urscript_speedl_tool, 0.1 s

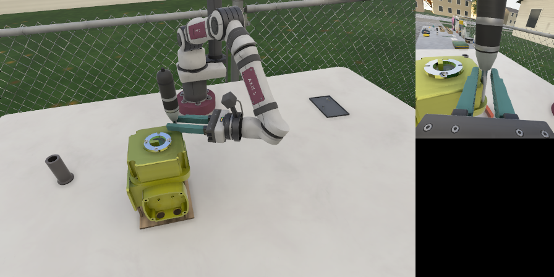R -99 355 476, -96 9 27, 26 -6 96, 22. Camera 561, -2 65 76, 100 4 0

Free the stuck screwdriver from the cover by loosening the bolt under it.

speedl(in_tool([-0.004, -0.002, -0.001, 0.00, 0.00, 0.00]), a=5)
rq_move(186)
